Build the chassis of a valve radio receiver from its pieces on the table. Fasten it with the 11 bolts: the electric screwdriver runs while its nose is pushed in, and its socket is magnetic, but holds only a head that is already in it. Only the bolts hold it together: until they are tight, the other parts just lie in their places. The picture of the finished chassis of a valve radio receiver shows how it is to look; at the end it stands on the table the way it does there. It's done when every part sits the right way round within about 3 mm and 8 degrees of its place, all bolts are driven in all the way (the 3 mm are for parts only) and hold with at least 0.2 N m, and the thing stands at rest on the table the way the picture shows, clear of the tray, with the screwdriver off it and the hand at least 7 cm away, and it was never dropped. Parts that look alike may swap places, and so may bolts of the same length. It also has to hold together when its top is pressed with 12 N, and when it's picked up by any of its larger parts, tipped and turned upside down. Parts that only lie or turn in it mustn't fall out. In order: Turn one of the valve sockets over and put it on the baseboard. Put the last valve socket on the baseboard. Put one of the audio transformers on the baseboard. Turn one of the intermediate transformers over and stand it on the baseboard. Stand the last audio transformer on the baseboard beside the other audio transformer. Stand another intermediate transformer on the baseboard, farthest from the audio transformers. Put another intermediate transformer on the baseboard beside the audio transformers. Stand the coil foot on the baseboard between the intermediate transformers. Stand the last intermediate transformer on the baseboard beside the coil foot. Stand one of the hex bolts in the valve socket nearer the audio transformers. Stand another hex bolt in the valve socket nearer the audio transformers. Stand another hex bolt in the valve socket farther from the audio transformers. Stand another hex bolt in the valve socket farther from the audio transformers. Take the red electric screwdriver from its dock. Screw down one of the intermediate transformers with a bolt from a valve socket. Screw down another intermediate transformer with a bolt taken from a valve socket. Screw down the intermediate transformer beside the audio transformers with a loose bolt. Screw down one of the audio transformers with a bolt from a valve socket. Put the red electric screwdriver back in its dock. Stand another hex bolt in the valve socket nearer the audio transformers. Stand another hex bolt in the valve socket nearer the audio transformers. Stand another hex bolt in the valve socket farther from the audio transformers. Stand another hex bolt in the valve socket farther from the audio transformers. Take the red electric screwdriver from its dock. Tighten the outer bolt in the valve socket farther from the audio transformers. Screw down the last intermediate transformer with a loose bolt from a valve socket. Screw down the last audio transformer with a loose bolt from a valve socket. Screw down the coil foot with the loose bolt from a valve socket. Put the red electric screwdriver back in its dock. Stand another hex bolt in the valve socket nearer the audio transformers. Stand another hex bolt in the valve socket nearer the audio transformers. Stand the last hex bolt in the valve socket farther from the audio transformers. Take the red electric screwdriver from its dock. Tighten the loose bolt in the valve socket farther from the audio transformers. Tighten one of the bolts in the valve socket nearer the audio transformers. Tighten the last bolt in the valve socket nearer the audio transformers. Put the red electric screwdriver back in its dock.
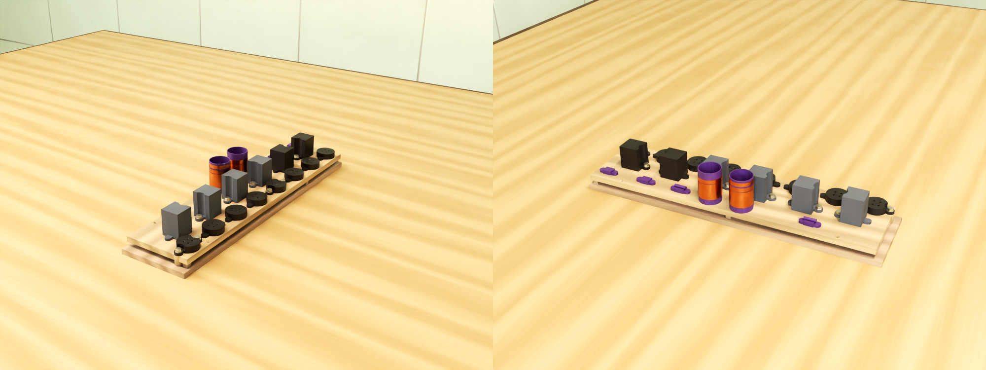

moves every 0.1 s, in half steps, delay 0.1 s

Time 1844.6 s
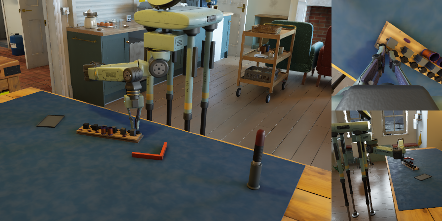C522 R467666608503599490403500474009e404621680

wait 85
R500492500
R500482500
R500478500
R498480499
R498486499
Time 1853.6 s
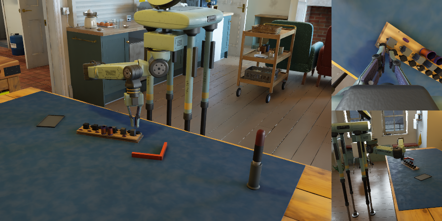C522 R467663608503599489403500474009e404620679

R500494500
hold
hold
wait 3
B500503500
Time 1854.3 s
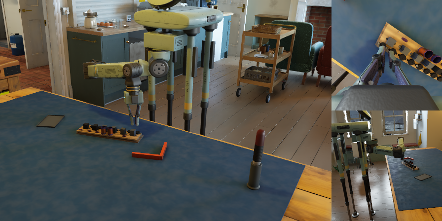C522 R467661608503599490403500474009e404619679

B501507500
B502512500
B502517500
B502522500
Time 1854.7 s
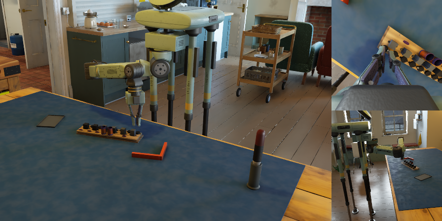C522 R469661606503599489403500474009e406619677

B503526500
B503530500
B504533500
B504536500
